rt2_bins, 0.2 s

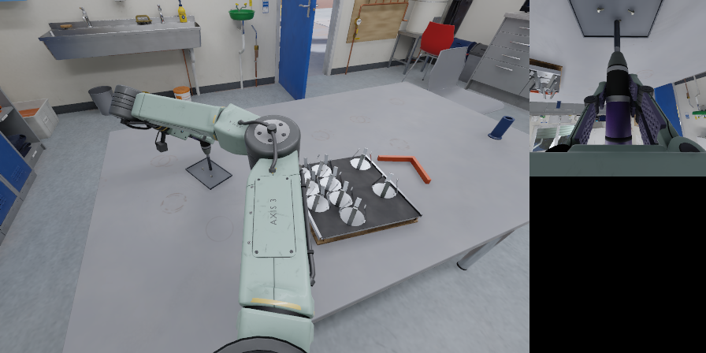R 880 157 141, 52 -51 -69, 71 70 1, 32. Base. Camera 239 -4 543, 74 -3 -67, -4 -100 0

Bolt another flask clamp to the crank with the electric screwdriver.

0 128 128 128 128 128 102 212 128 128 128
